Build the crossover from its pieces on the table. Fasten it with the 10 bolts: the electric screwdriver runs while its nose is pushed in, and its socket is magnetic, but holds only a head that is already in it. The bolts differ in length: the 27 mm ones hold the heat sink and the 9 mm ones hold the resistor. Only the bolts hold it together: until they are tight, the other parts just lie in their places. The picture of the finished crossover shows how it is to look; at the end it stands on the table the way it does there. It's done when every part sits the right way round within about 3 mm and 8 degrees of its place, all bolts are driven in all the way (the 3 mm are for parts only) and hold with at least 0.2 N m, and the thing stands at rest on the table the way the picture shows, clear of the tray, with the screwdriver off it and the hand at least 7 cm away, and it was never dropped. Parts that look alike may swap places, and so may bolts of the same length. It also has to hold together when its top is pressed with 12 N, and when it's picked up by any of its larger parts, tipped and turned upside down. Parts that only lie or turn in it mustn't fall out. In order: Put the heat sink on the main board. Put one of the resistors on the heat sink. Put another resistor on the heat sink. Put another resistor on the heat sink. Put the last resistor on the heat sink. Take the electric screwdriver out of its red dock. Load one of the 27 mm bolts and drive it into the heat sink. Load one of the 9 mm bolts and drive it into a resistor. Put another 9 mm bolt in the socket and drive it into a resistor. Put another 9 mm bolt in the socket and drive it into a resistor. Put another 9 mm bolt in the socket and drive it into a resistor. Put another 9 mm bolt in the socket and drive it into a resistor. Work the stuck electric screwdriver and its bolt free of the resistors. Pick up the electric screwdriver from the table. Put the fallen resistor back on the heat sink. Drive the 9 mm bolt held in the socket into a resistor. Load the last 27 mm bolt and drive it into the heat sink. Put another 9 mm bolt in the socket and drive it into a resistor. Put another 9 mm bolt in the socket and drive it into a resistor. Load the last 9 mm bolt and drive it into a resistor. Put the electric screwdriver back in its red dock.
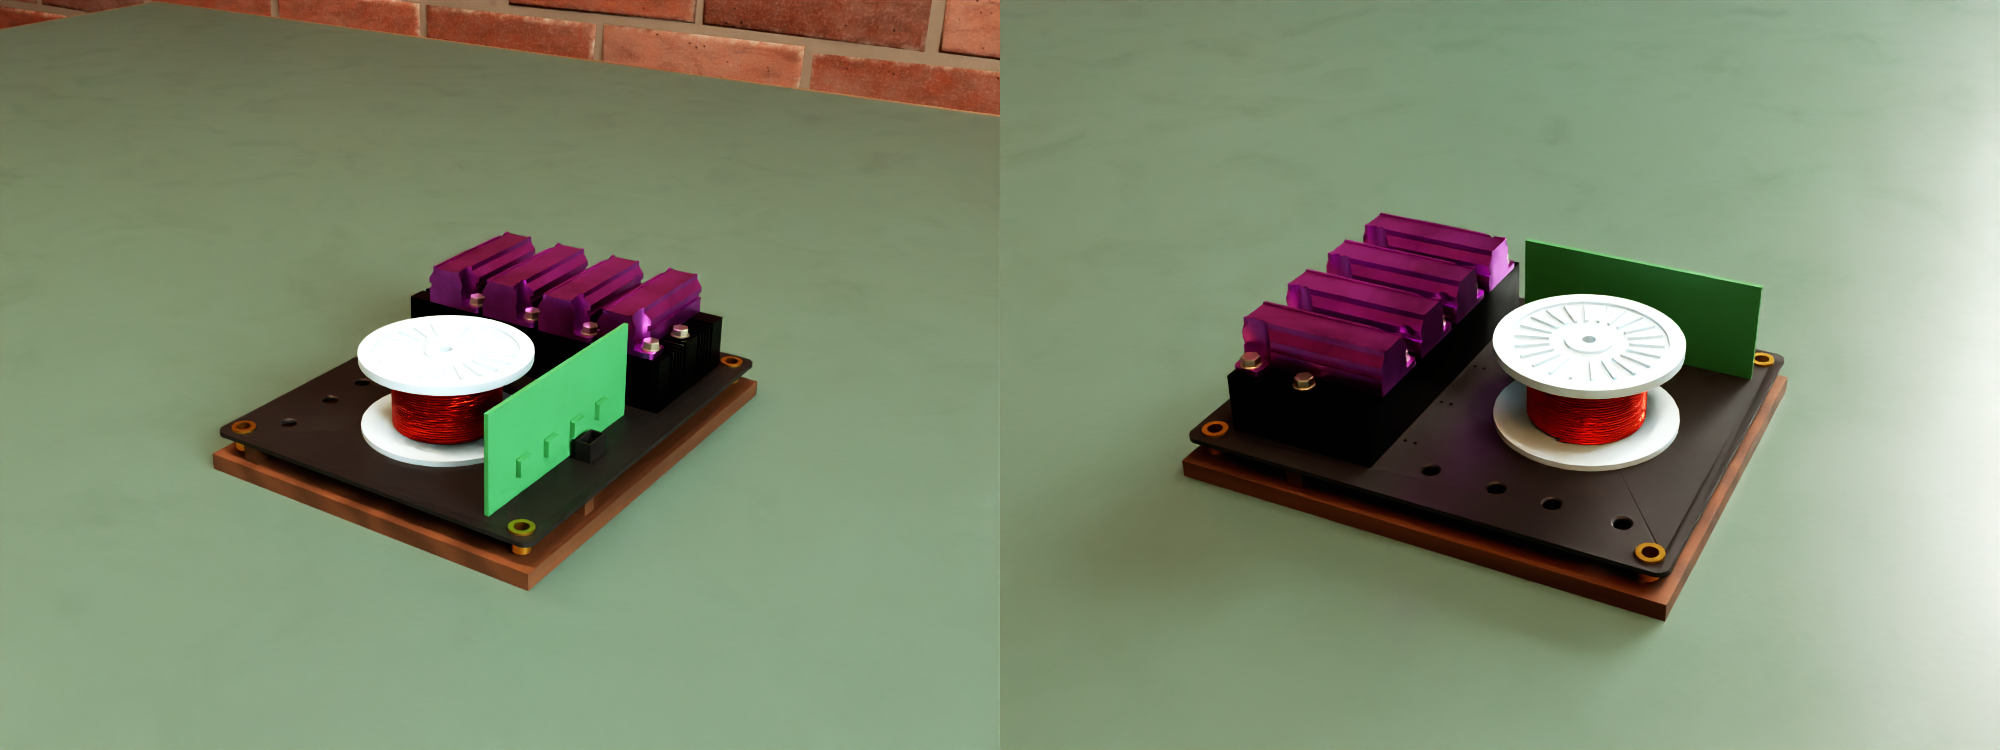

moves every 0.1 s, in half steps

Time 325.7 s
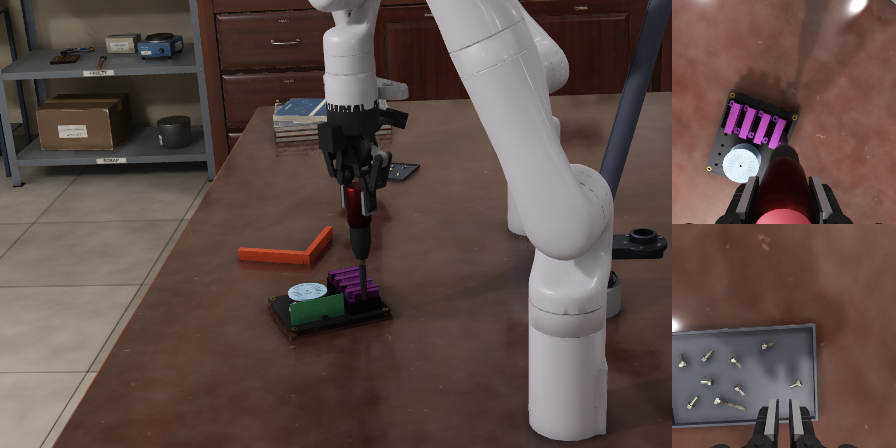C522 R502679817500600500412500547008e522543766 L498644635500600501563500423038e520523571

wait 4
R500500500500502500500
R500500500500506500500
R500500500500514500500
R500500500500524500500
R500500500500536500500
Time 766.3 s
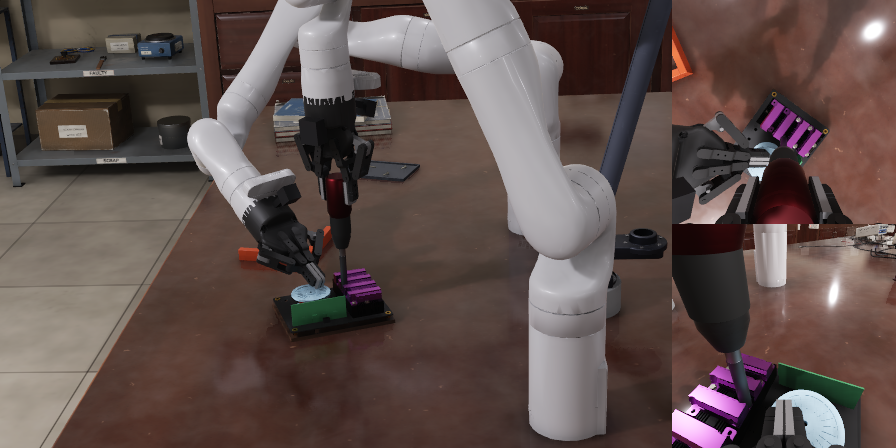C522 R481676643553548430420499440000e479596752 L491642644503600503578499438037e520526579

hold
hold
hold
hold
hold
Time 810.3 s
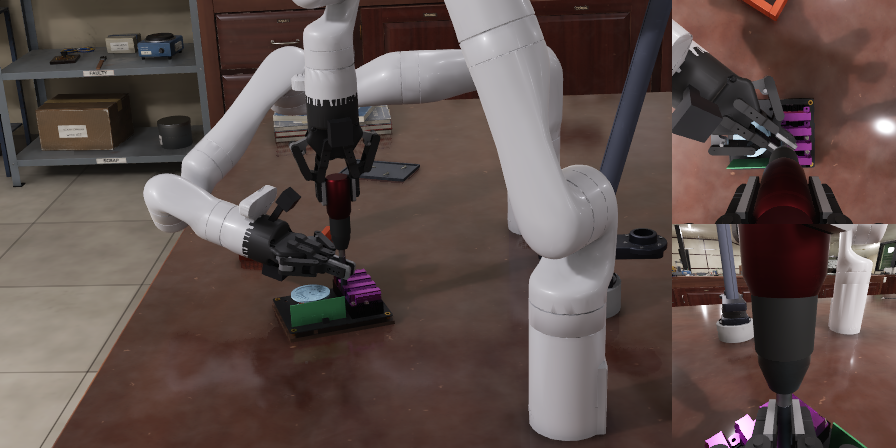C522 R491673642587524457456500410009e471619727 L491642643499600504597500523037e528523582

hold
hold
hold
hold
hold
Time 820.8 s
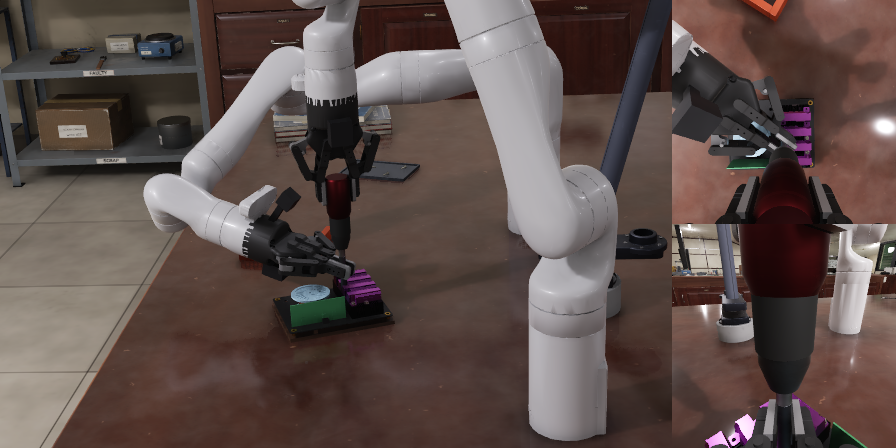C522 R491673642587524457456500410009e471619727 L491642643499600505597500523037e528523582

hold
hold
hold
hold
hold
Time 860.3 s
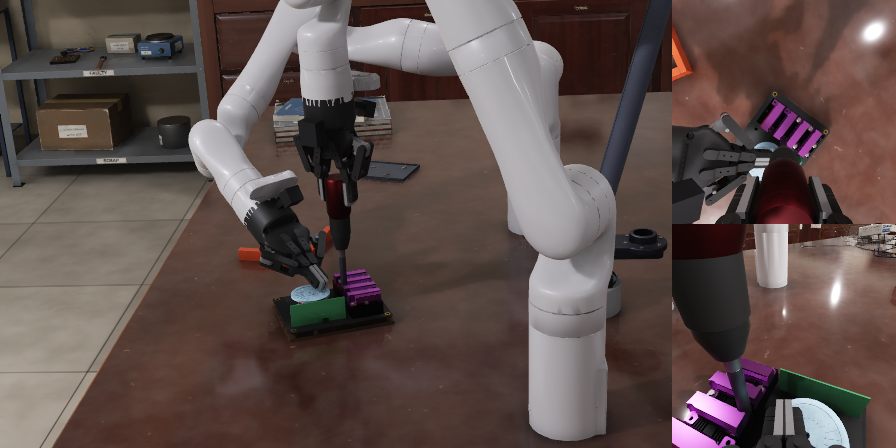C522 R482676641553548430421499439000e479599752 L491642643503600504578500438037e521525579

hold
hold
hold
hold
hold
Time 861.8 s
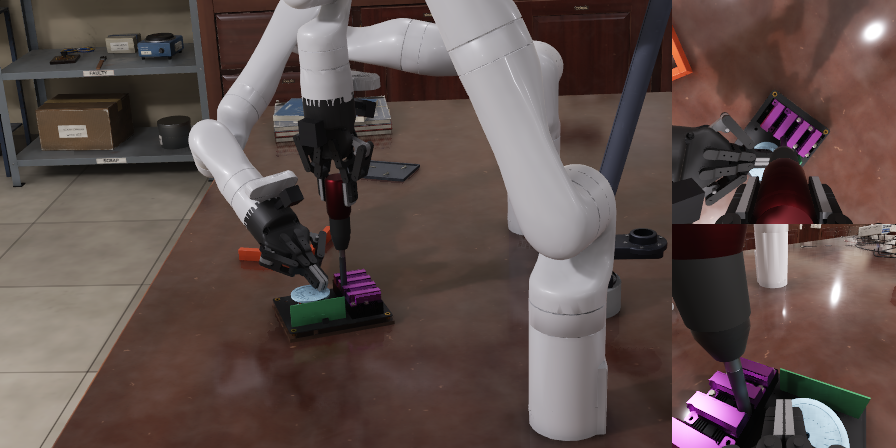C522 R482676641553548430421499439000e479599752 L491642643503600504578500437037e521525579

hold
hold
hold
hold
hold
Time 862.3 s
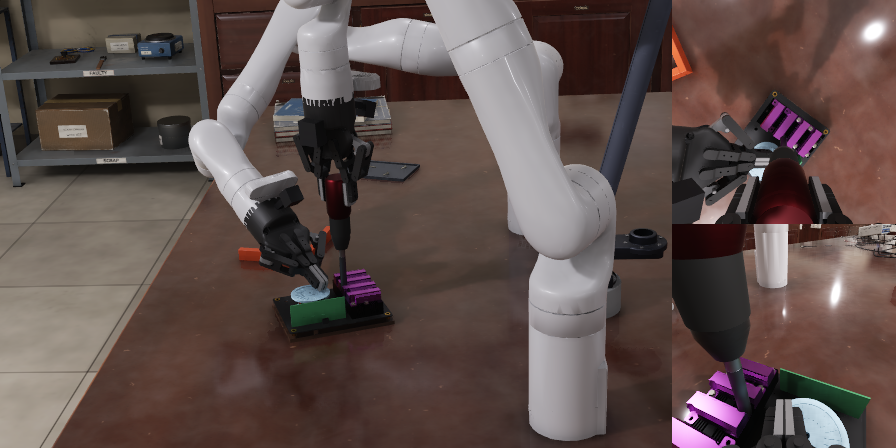C522 R482676641553548430421499439000e479599752 L491642643503600504578500437037e521525579

hold
hold
hold
hold
hold
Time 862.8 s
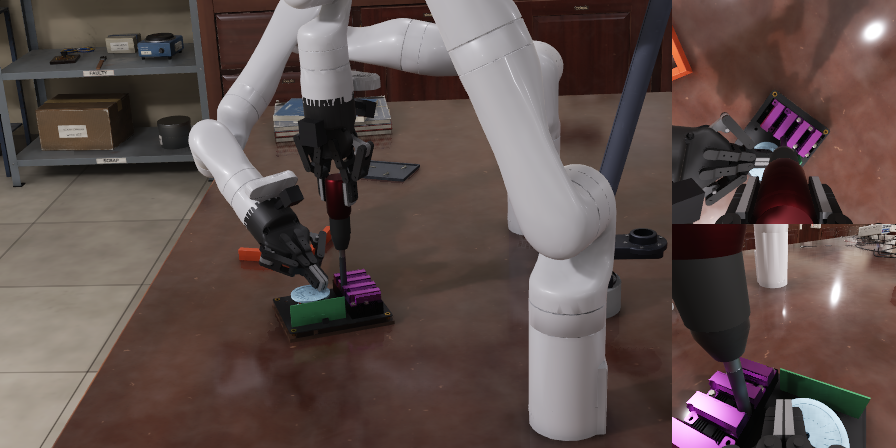C522 R482676641553548430421499439000e479599752 L491642643503600504578500437037e521525579

hold
hold
hold
hold
hold
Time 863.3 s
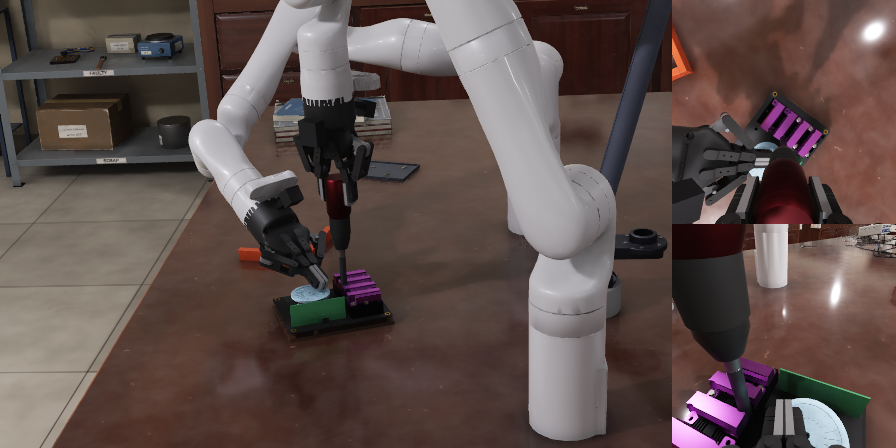C522 R482676641553548430421499439000e479599752 L491642643503600504578500438037e521525579

hold
hold
hold
hold
hold
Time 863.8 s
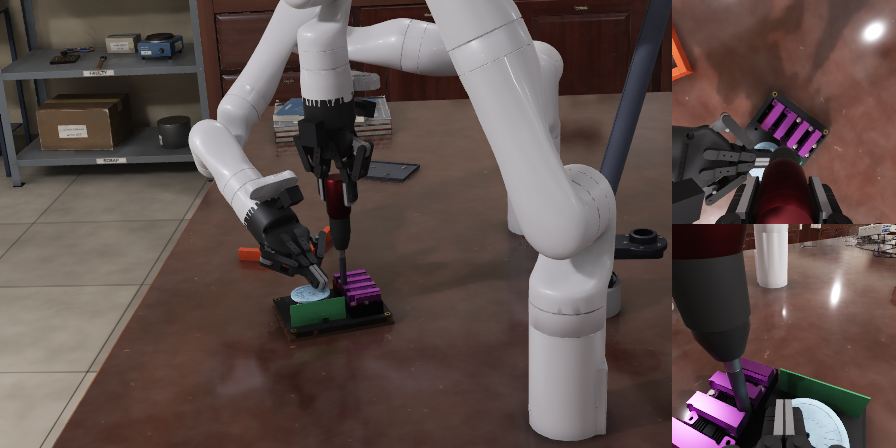C522 R482676641553548430421499439000e479599752 L491642643503600504578500437037e521525579

hold
hold
hold
hold
hold
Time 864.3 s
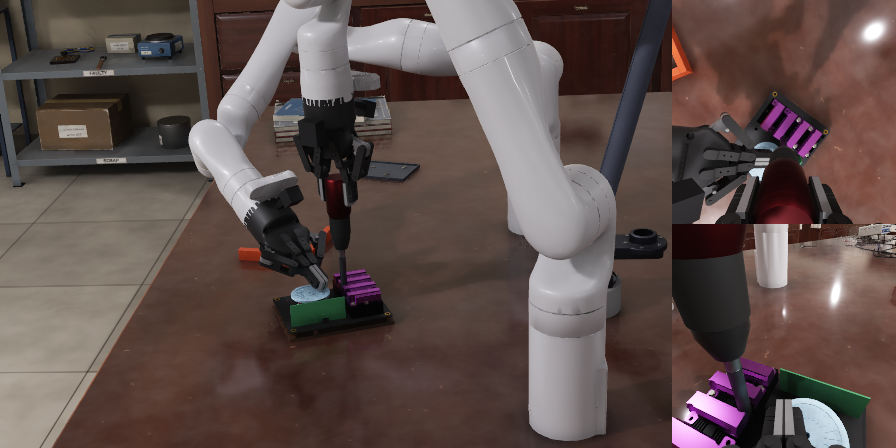C522 R482676641553548430421499439000e479599752 L491642643503600504578500437037e521525579

hold
hold
hold
hold
hold
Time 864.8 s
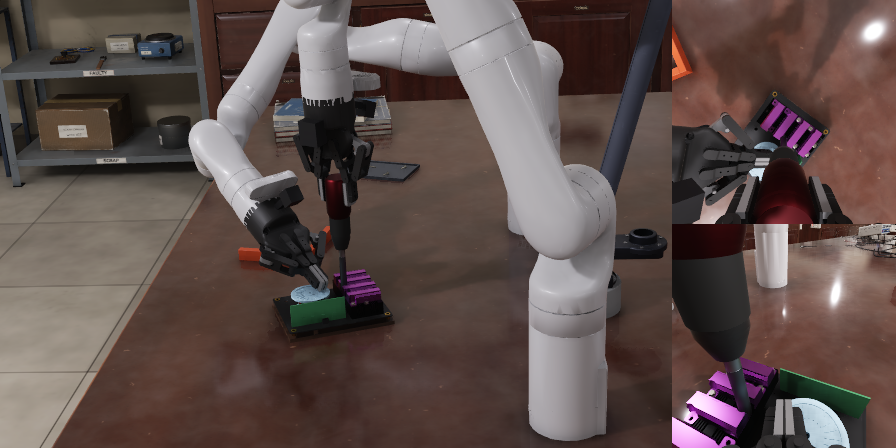C522 R482676641553548430421499439000e479599752 L491642643503600504578500437037e521525579

hold
hold
hold
hold
hold
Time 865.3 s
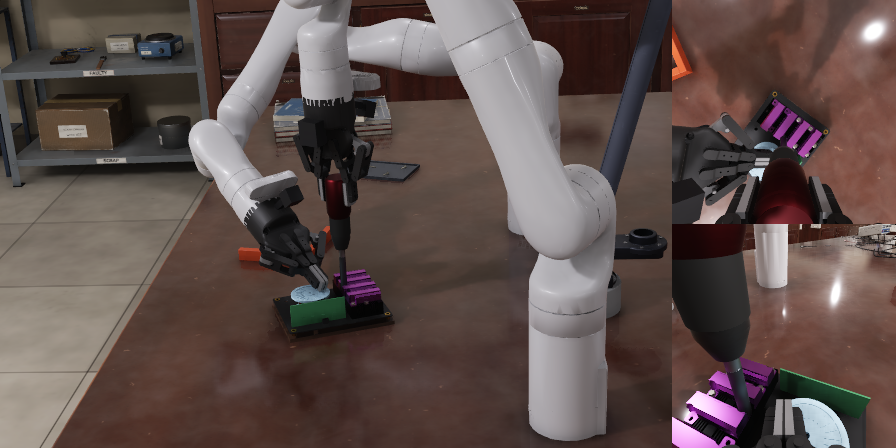C522 R482676641553548430421499439000e479599752 L491642643503600504578500437037e521525579

hold
hold
hold
hold
hold
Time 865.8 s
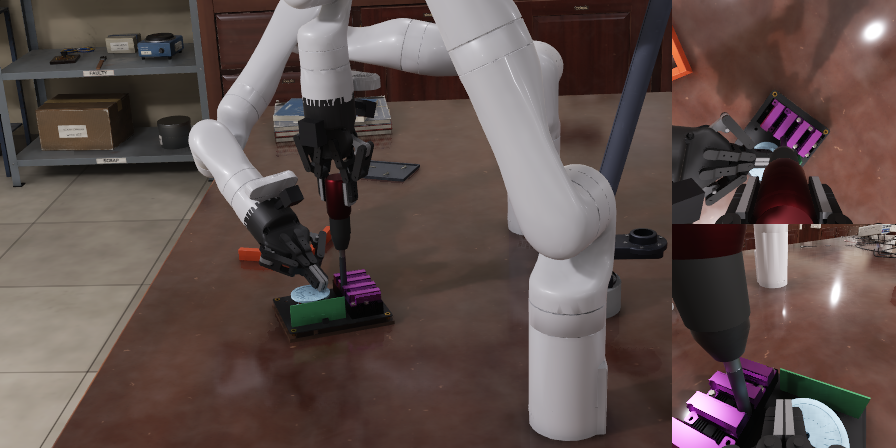C522 R482676641553548430421499439000e479599752 L491642643503600504578500437037e521525579

hold
hold
hold
hold
hold
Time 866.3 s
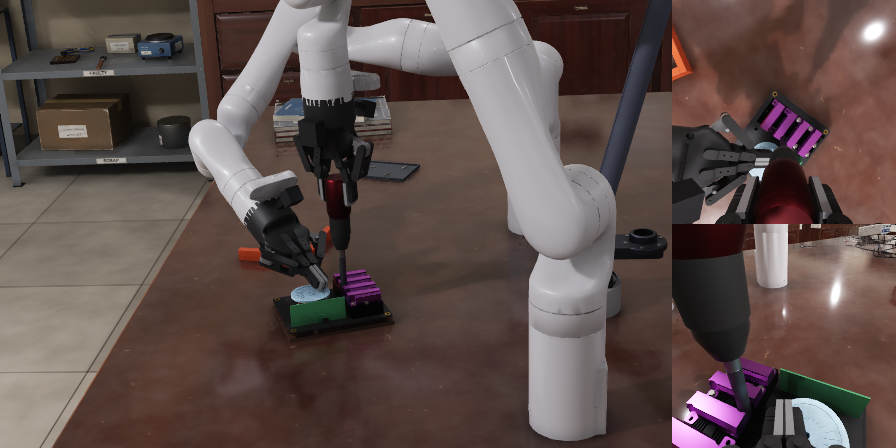C522 R482676641553548430421499439000e479599752 L491642643503600504578500437037e521525579

hold
hold
hold
hold
hold
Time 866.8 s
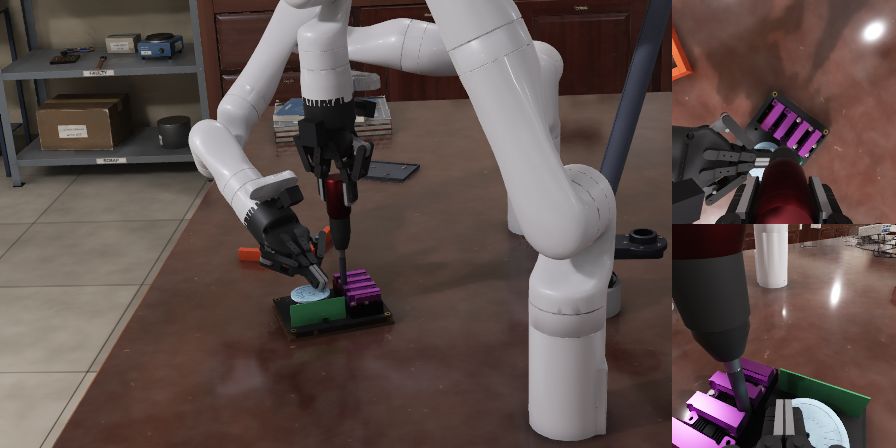C522 R482676641553548430421499439000e479599752 L491642643503600504578500437037e521525579

hold
hold
hold
hold
hold
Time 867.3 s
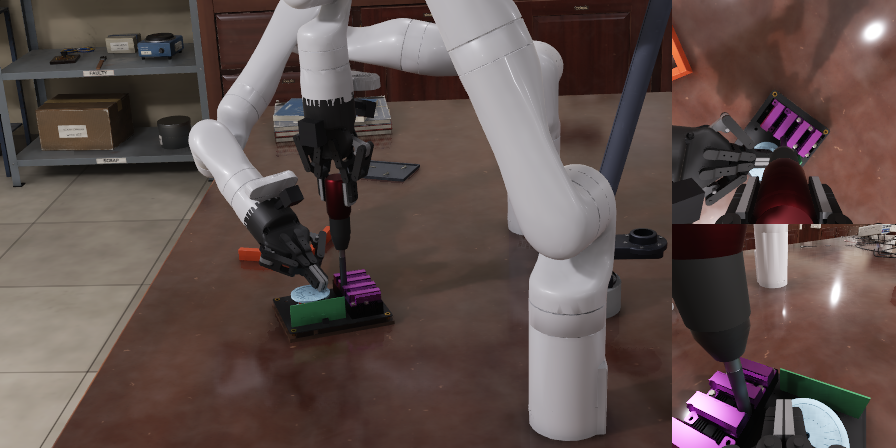C522 R482676641553548430421499439000e479599752 L491642643503600504578500438037e521525579

hold
hold
hold
hold
hold
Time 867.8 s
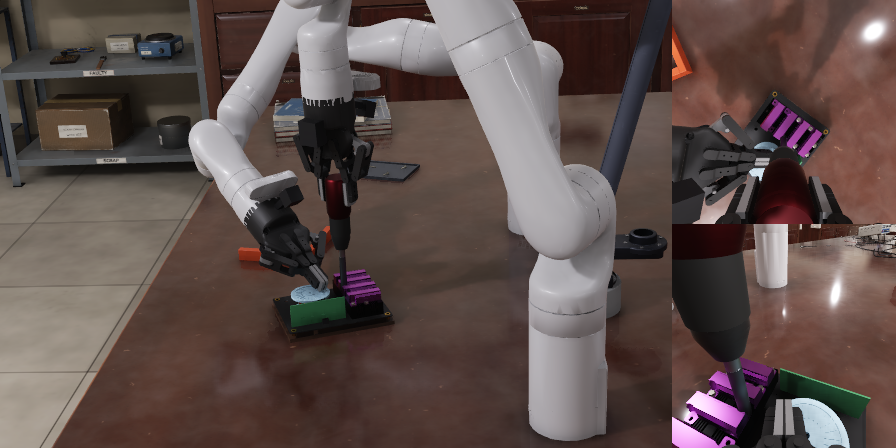C522 R482676641553548430421499439000e479599752 L491642643503600504578500438037e521525579

hold
hold
hold
hold
hold
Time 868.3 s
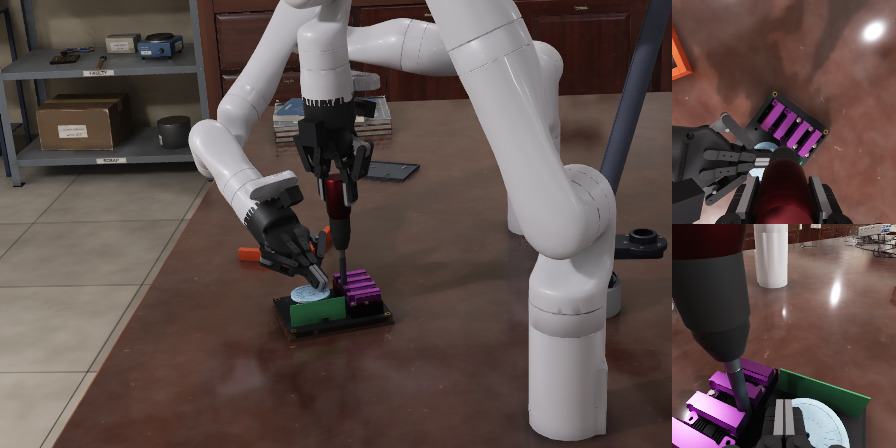C522 R482676641553548430421499439000e479599752 L491642643503600504578500437037e521525579

L500498500
L500494500
L500492500
L498488500
L498488502
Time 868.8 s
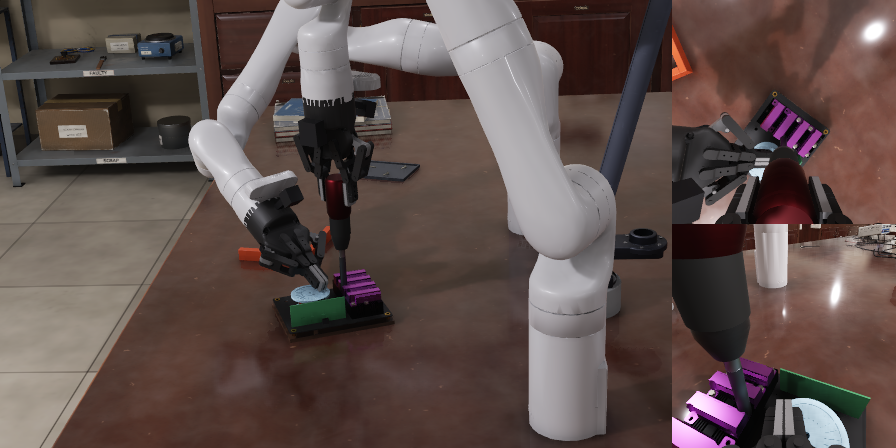C522 R482676641553548430421499439000e479599752 L491642642503600504578500437037e521525578

hold
hold
hold
hold
hold
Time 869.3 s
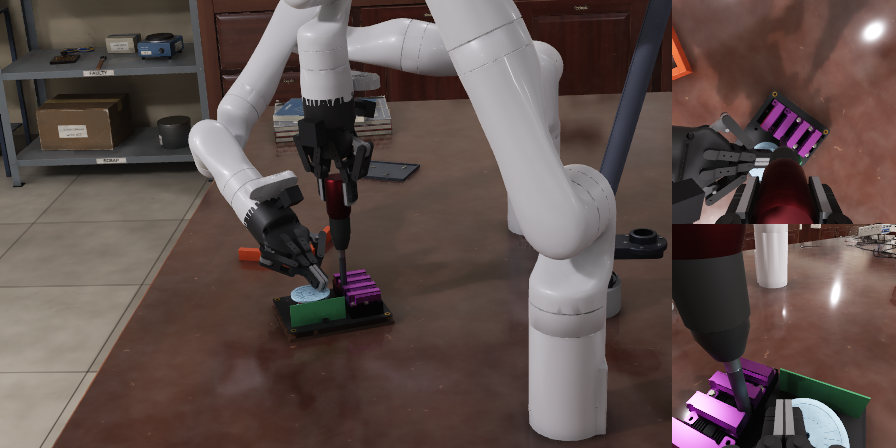C522 R482676641553548430421499439000e479599752 L491642643503600504578500437037e521525579

hold
hold
hold
hold
L500488500
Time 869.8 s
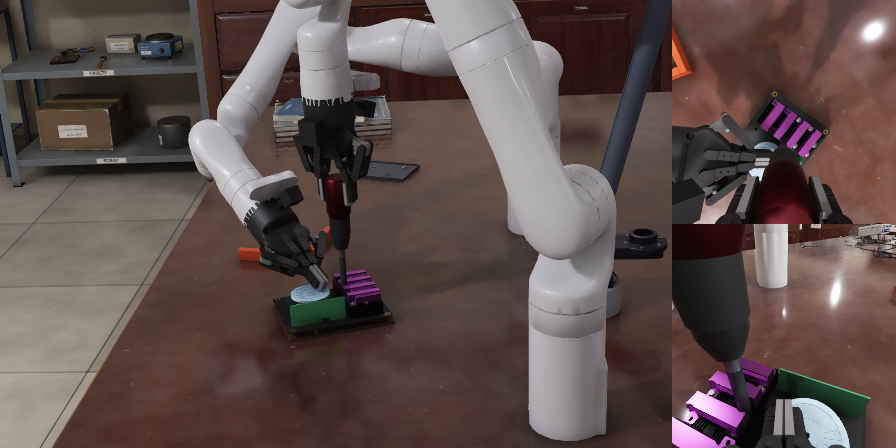C522 R482676641553548430421499439000e479599752 L491642643503600503578500437037e521525579

hold
L500486500
L500484502
L500482500
L500480500
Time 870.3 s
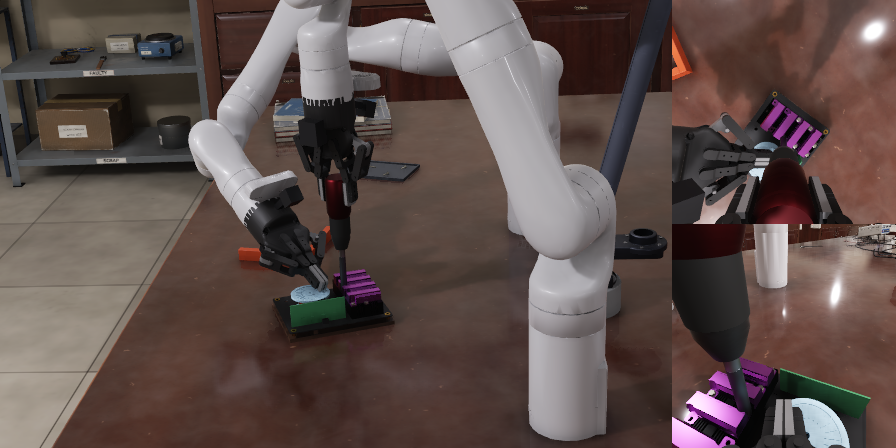C522 R482676641553548430421499439000e479599752 L491642643503600504578500438037e521525579

hold
hold
R500536500
hold
hold
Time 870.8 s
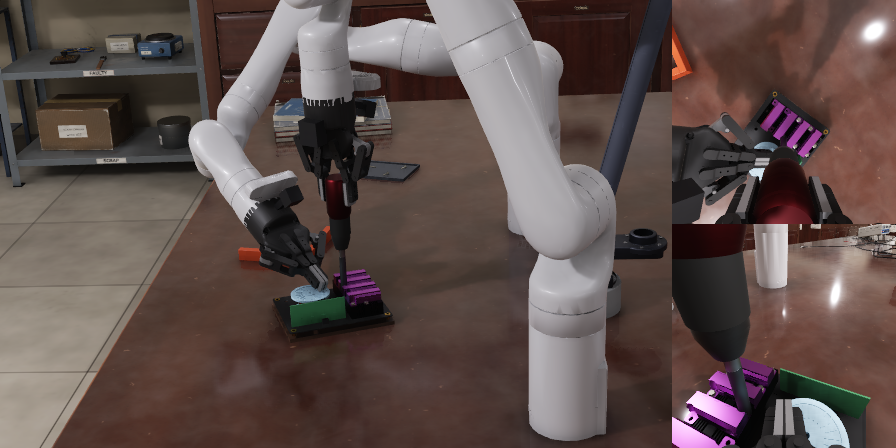C522 R482676641553548430421499439000e479599752 L491642642503600504578500437037e521525579

hold
hold
hold
hold
hold
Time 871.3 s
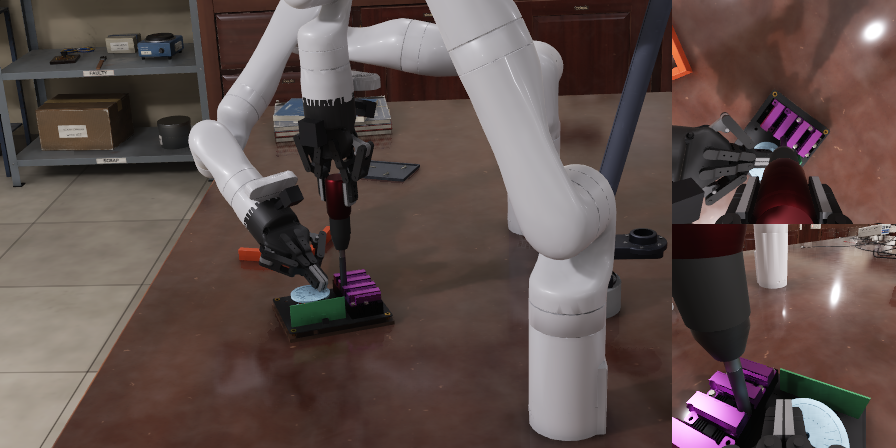C522 R482676641553548430421499439000e479599752 L491642643503600504578500437037e521525579

hold
L500476500
L500474500
hold
hold
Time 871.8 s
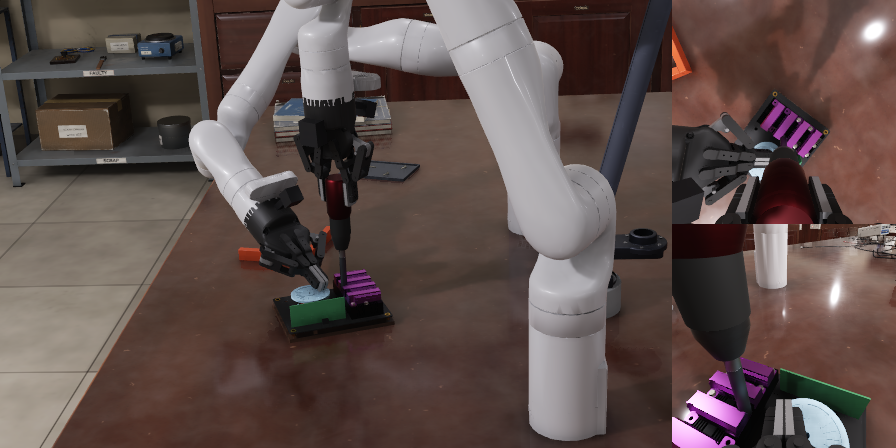C522 R482676641553548430421499439000e479599752 L491642642503600504578500437037e521525578

hold
hold
hold
hold
hold
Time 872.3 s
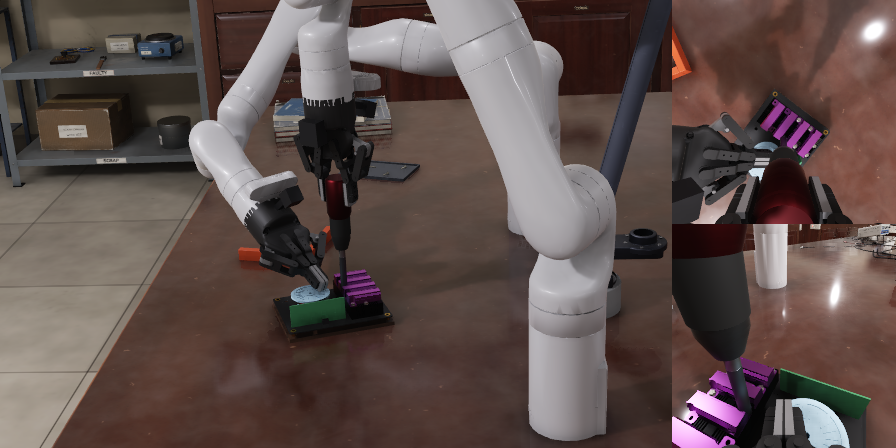C522 R482676641553548430421499439000e479599752 L491642642503600504578500438037e521525578

hold
hold
hold
hold
L499470504
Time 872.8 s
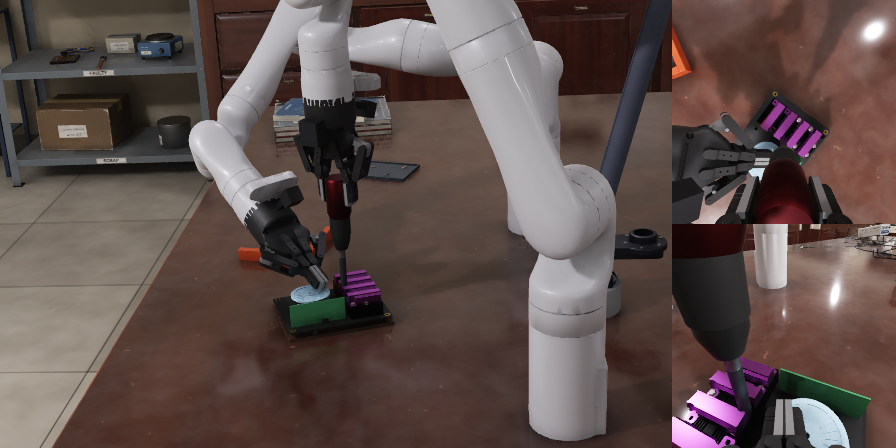C522 R482676641553548430421499439000e479599752 L491642642503600504578500437037e521525578

R500536502 L499468504
hold
hold
hold
hold
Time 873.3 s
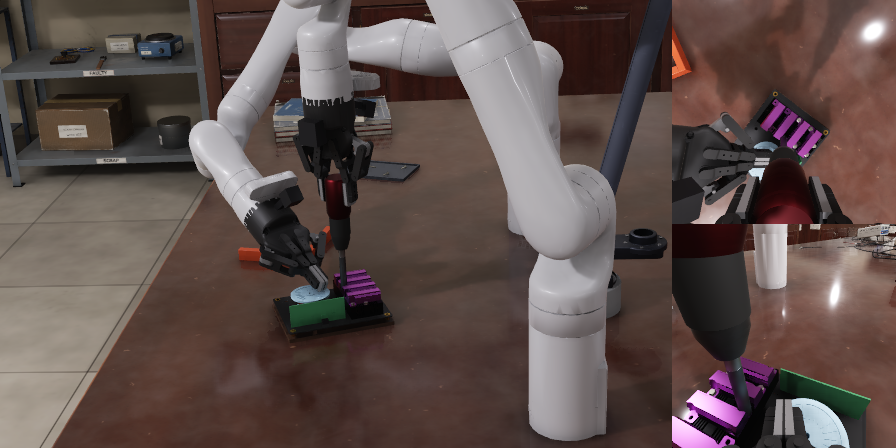C522 R482676641553548430421499439000e479599752 L491642642503600503578500438037e521525579

hold
hold
hold
hold
hold
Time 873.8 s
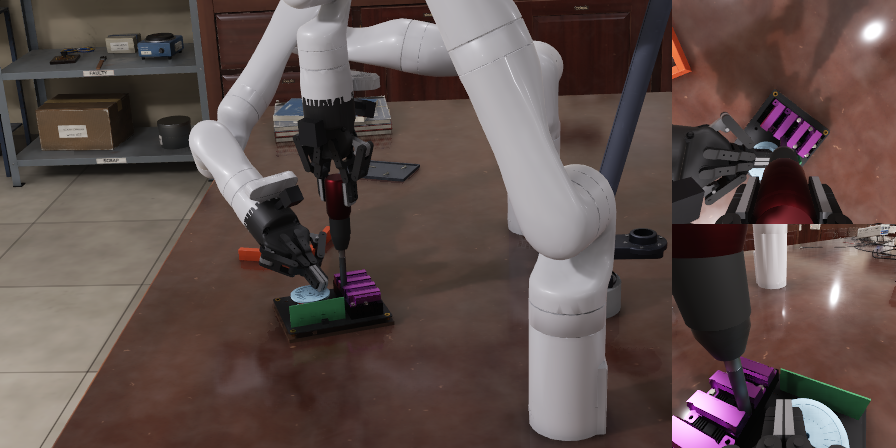C522 R482676640553548430421499439000e479599752 L491642642503600503578499438037e521525579

hold
hold
L499466504
L499464504
L501462504
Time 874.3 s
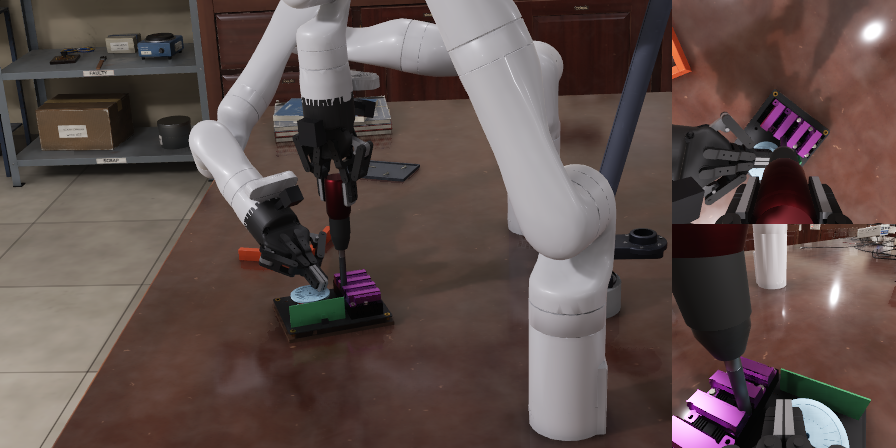C522 R482676640553548430421499439000e479599752 L491642642504600503578499438037e521525578

hold
hold
hold
hold
L499464506
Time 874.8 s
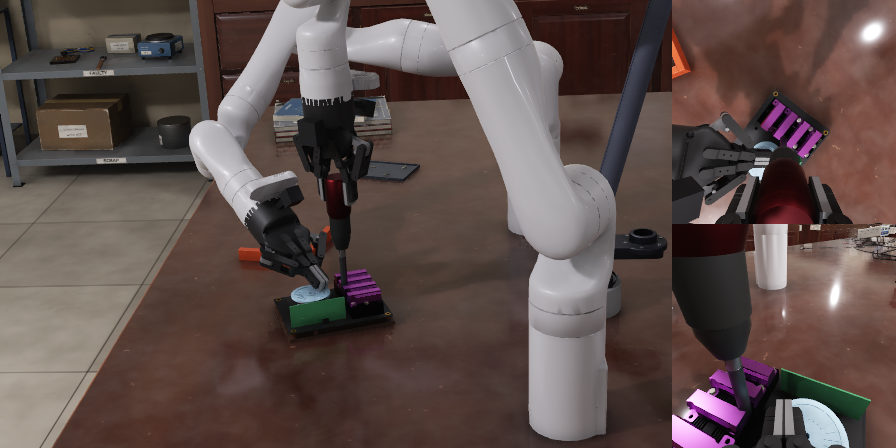C522 R482676640553547430421499439000e479599752 L491642642504600503578499438037e521525578

hold
hold
hold
hold
hold
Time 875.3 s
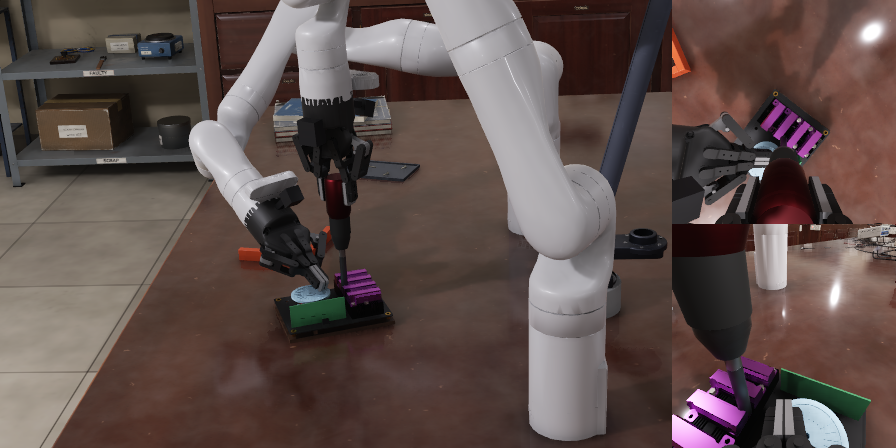C522 R482676640553547430421499439000e479599752 L491642642504600503578499438037e521525578

hold
hold
hold
hold
hold
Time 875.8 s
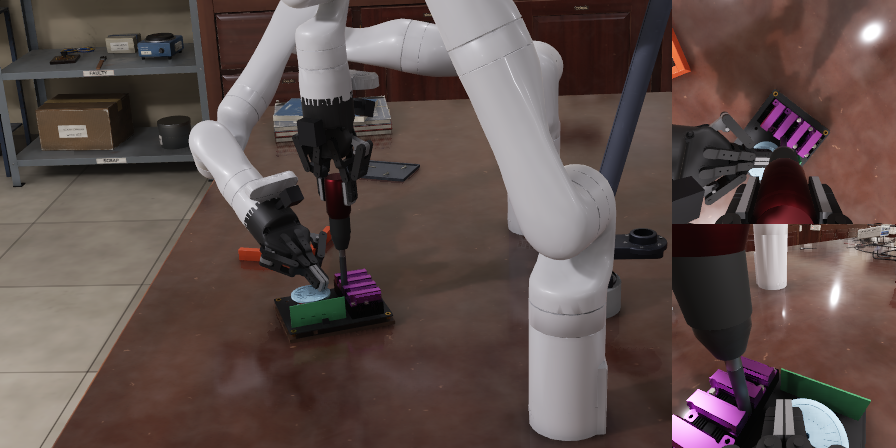C522 R482676640553547430421499439000e479599752 L491642642504600503578499438037e521525578

hold
hold
hold
hold
hold
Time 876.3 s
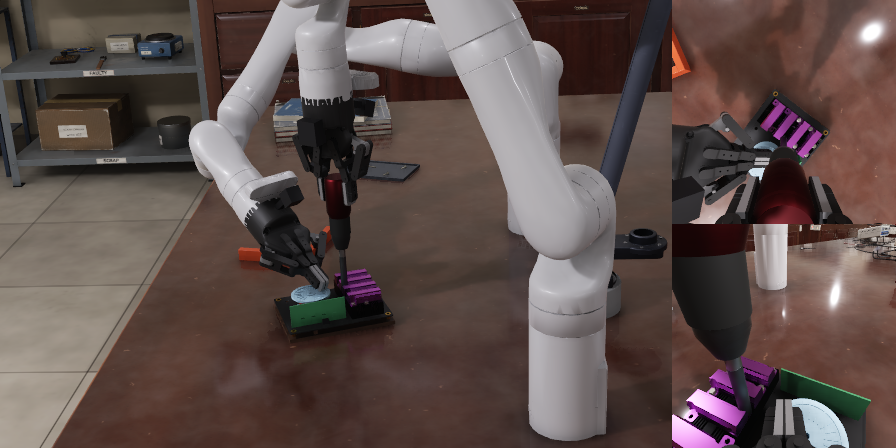C522 R482676640553547430421499439000e479599752 L491642642504600503578499438037e521525578

hold
hold
hold
hold
hold
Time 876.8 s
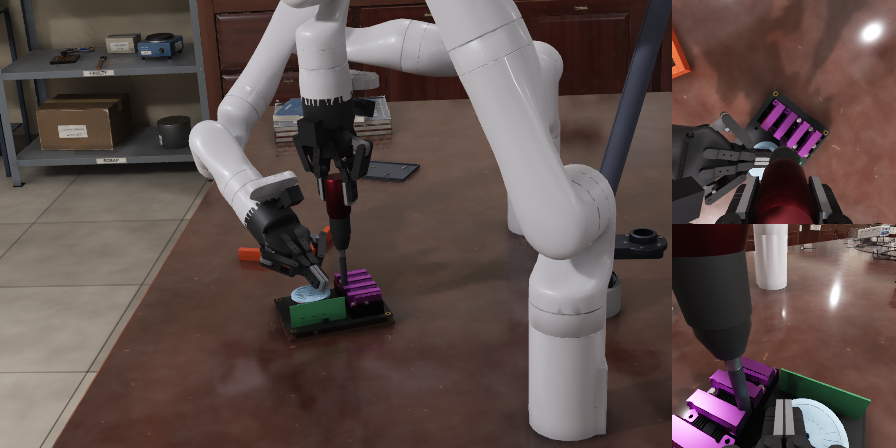C522 R482676640553547430421499439000e479599752 L491642642504600503578499438037e521525578

hold
hold
hold
hold
hold
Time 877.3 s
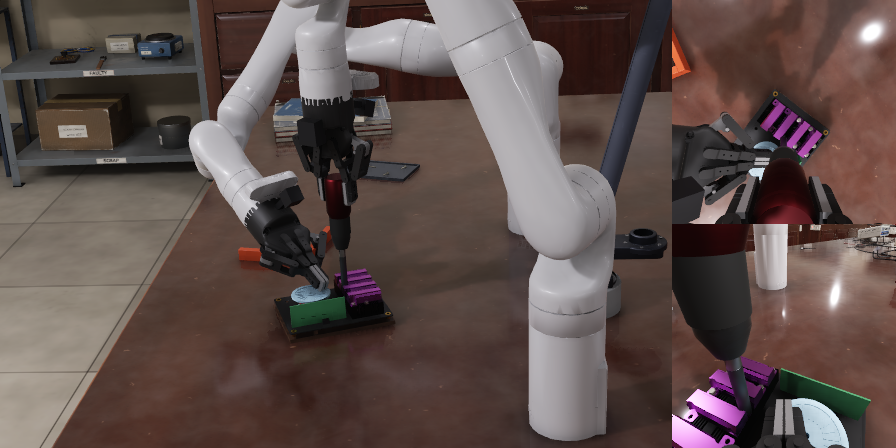C522 R482676640553547430421499439000e479599752 L491642642504600503578499438037e521525578

hold
hold
hold
hold
hold
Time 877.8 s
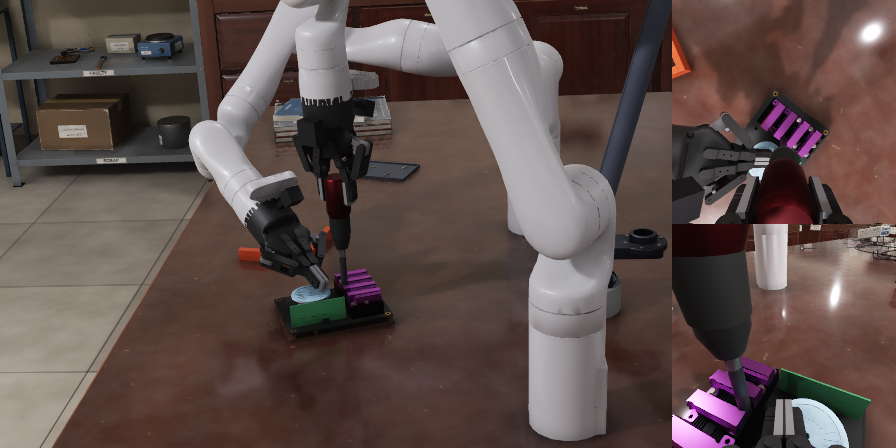C522 R482676640553547430421499439000e479599752 L491642642504600503578499438037e521525578

hold
hold
hold
hold
hold
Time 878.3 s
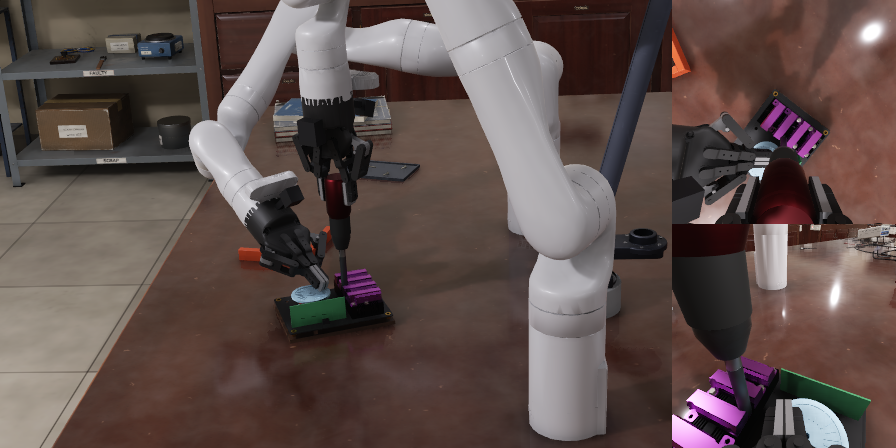C522 R482676640553547430421499439000e479599752 L491642642504600503578499438037e521525578

hold
hold
hold
hold
hold
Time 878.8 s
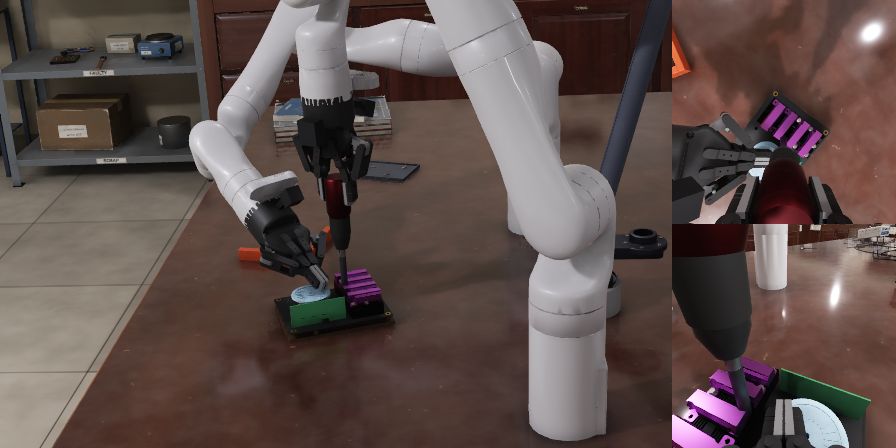C522 R482676640553547430421499439000e479599752 L491642642504600503578499438037e521525578

hold
hold
hold
hold
hold
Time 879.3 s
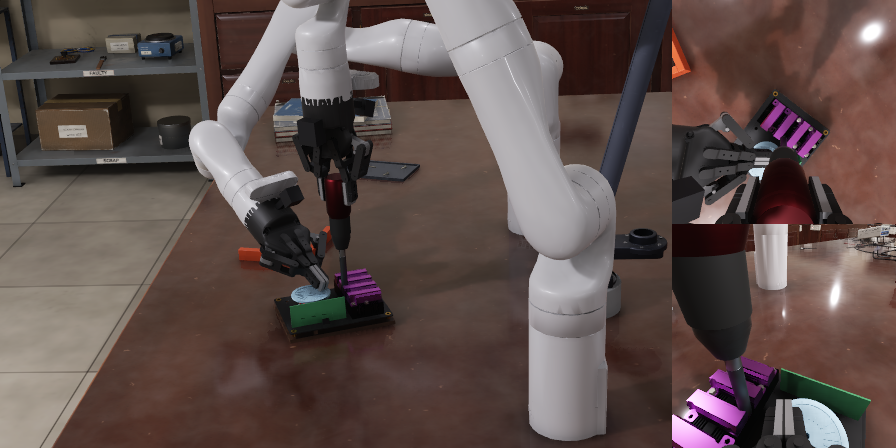C522 R482676640553547430421499439000e479599752 L491642642504600503578499438037e521525578

hold
hold
hold
hold
hold
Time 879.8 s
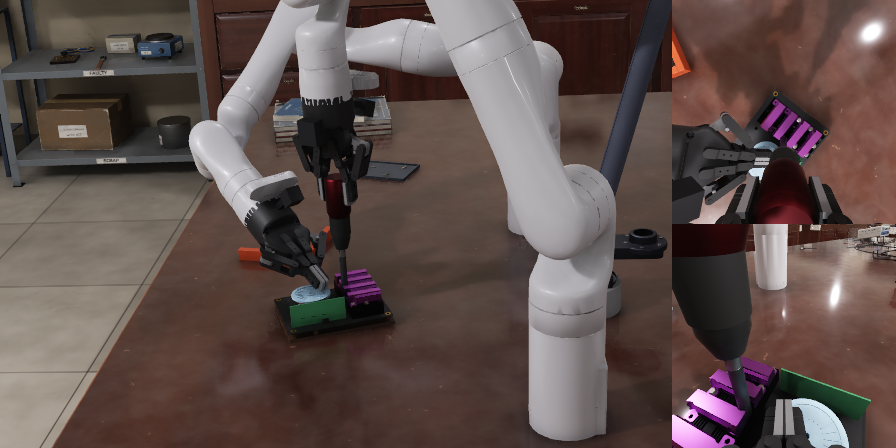C522 R482676640553547430421499439000e479599752 L491642642504600503578499438037e521525578

hold
hold
hold
hold
hold
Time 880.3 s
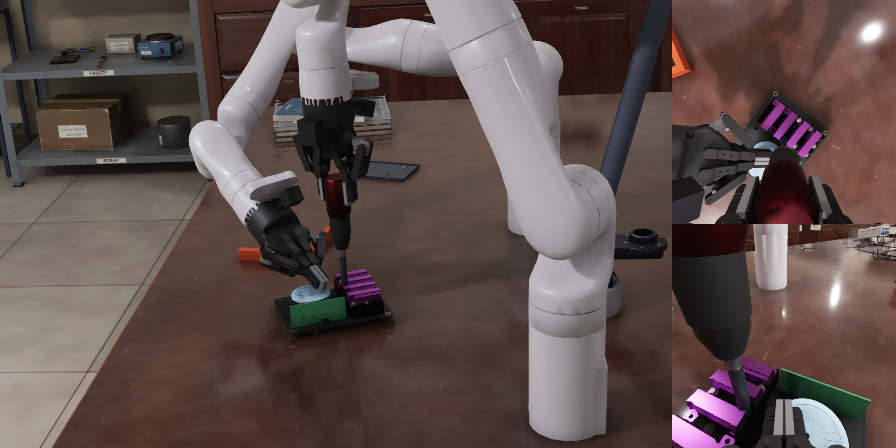C522 R482676640553547430421499439000e479599752 L491642642504600503578499438037e521525578

hold
hold
hold
hold
hold
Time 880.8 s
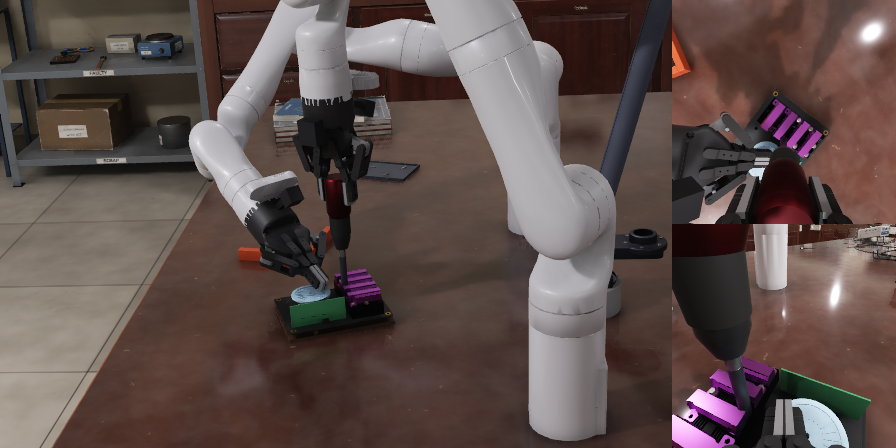C522 R482676640553547430421499439000e479599752 L491642642504600503578499438037e521525578

hold
hold
hold
hold
hold
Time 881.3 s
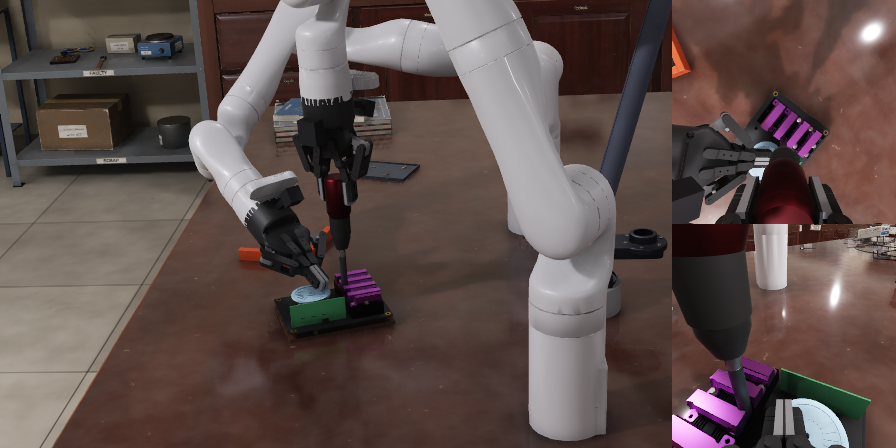C522 R482676640553547430421499439000e479599752 L491642642504600503578499438037e521525578

hold
hold
hold
hold
hold
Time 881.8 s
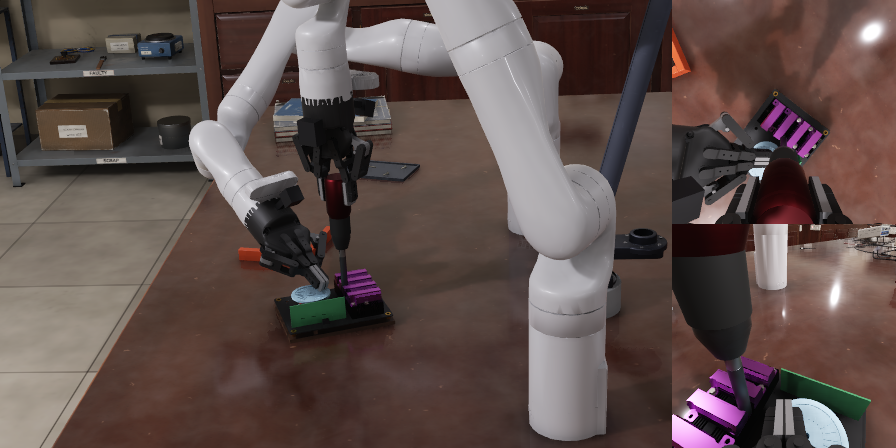C522 R482676640553547430421499439000e479599752 L491642642504600503578499438037e521525578

hold
hold
hold
hold
hold
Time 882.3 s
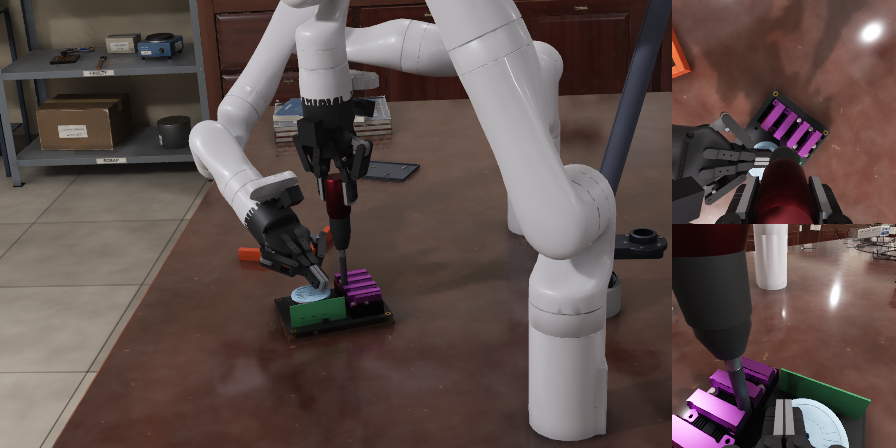C522 R482676640553547430421499439000e479599752 L491642642504600503578499438037e521525578

hold
L501466506
R499542506 L501468506
R499544506 L499470506
R499546506 L499470506
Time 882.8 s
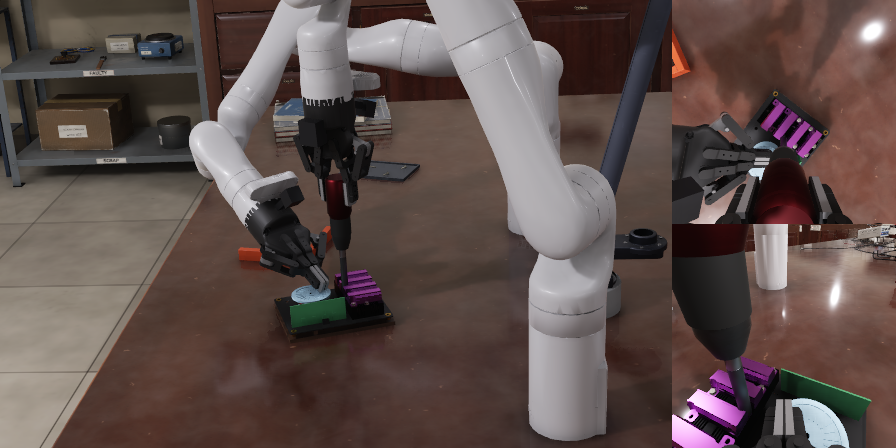C522 R482676640553547430421499439000e479599752 L491642642504600503578499438037e521525578

hold
R499546504509502503500 L497470507
hold
hold
L497470505
